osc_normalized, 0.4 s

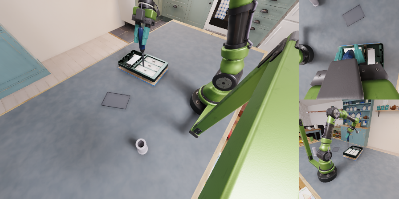R 407 91 255, -11 47 -88, 97 23 0, 33. Camera 27 448 533, 36 -41 -84, -75 -67 0

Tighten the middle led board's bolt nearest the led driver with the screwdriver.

[0.313, -0.328, -0.093, 0.028, 0.014, -0.192, 1.00]
